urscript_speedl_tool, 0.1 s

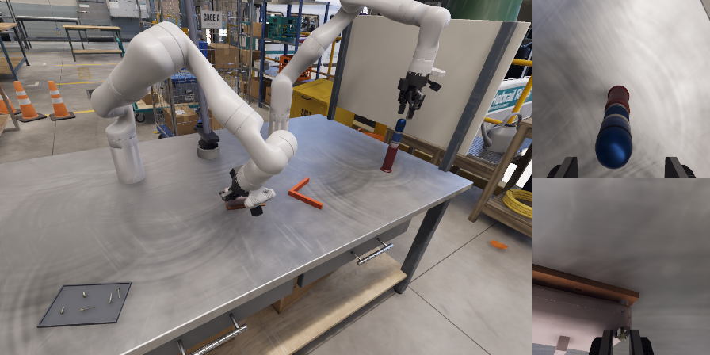R -77 492 696, -37 77 52, -79 4 -62, 12. L 559 289 1027, 0 100 0, 3 0 -100, 63. Camera 554, 3 52 86, 100 -6 0

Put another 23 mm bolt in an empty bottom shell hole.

speedl(in_tool([-0.013, -0.005, -0.021, 0.00, 0.00, 0.00]), a=5) # right
rq_move(219) # right
speedl(in_tool([0.000, 0.000, 0.000, 0.00, 0.00, 0.00]), a=5) # left
rq_move(68) # left
